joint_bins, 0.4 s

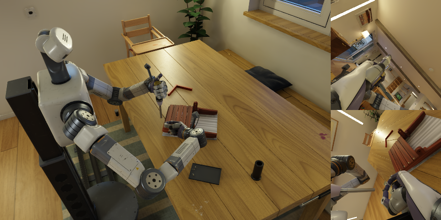R joints 43 47 -53 87 133 -77 28, 441 -119 188, -76 65 1, 55 66 -52, 0, tips 19 41 106, 20 53 107, 6 45 62, -10 43 56, -22 42 51. L joints 37 11 -42 104 126 -41 17, 394 -131 415, -71 -66 24, -70 64 -31, 0, tips 69 -93 80, 22 -49 86, 5 -43 81, -11 -41 78, -29 -44 74. Torso joints 682. Base. Camera 132 -1002 1037, 27 73 -63, 92 -40 -7

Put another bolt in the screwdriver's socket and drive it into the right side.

130 107 118 95 158 97 132 0 128 128 128 128 128 128 128 128 128 128 128 128 128 128 128 129 128 128 129 128 129 129 0 128 128 128 128 128 128 128 128 128 128 128 128 128 128 128 126 128 128 128
